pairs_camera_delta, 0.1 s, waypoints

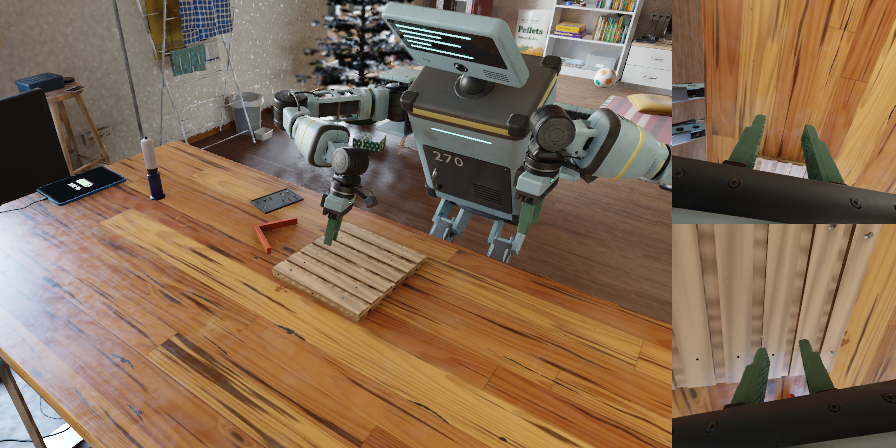R -13 36 1322, -23 91 34, -31 27 -91, 34. L 398 -3 1056, -1 85 53, -63 41 -66, 41. Base. Camera 818, 1 -85 -53

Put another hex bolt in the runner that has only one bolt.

R: position x=-37 y=-32 z=+56 rotation rx=-7.8 ry=+8.5 rz=-4.8 | L: position x=+0 y=+0 z=+1 rotation rx=+0.4 ry=-0.2 rz=+0.4 | base forward=+1 left=+0 turn_left=+0.0
